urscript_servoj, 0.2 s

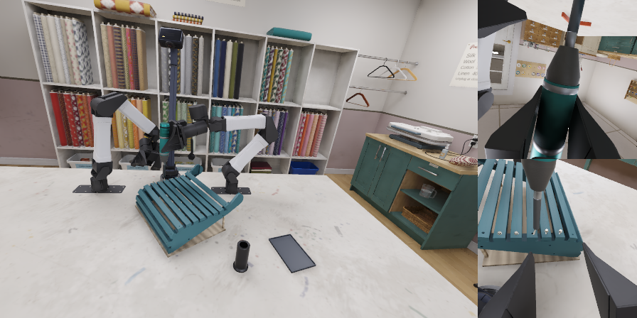R joints 127 6 129 83 149 -71, 88 -62 144, 88 26 -40, 42 -82 38, 62. L joints 83 -41 137 8 106 5, 144 -10 240, 40 -89 -23, 91 41 -2, 37. Camera 990 135 556, -91 18 -37, 15 98 11
servoj([2.2217, 0.1133, 2.2555, 1.4555, 2.5933, -1.2412]) # right
rq_move(43) # right
servoj([1.4444, -0.7166, 2.3905, 0.1345, 1.8572, 0.0874]) # left
rq_move(128) # left

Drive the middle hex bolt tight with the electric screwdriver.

rq_move(45) # right
rq_move(162) # left
